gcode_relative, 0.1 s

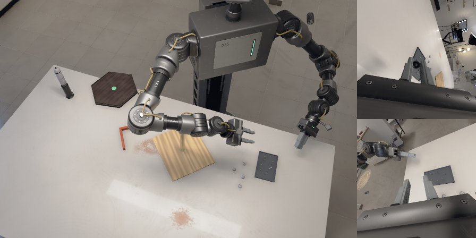R 462 -34 210, 19 83 -52, 87 -39 -31, 32. L 514 210 97, 59 -68 -43, -22 -66 72, 18. Base. Camera 1056 -507 1402, -54 13 -83, 27 96 -3

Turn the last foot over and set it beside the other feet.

T1 G91 G1 X0.8 Y4.8 Z-2.2 A0.1 B0.1 C0.1 S31.8
T2 G91 G1 X-3.3 Y-14.6 Z5.7 A-6.1 B3.1 C0.8 S14.0
